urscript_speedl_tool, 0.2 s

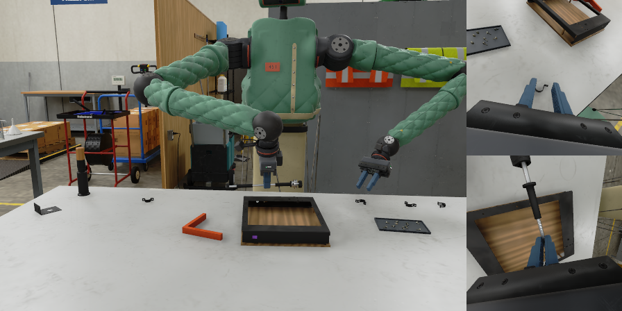R 105 337 1143, 4 92 40, 0 -40 92, 6. L 492 414 1362, -57 64 -51, -67 0 75, 31. Camera 475, 0 21 98, 100 0 0

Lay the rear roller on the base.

speedl(in_tool([-0.148, -0.014, 0.006, -0.30, 0.05, 0.11]), a=5) # right
rq_move(255) # right
speedl(in_tool([0.000, 0.000, 0.000, 0.00, 0.00, 0.00]), a=5) # left
rq_move(183) # left
